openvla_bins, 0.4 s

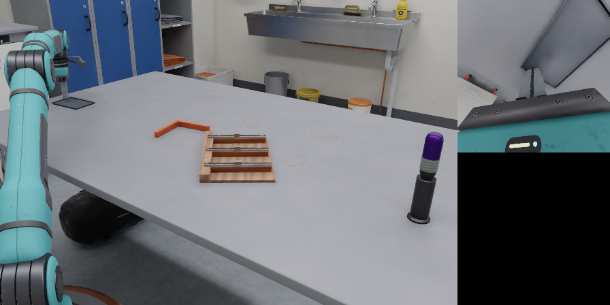R -674 -237 1785, 1 91 41, 28 39 -88, 3. Base. Camera 526, -1 -91 -41

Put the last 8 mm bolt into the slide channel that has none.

128 126 127 128 128 128 0 128 128 128
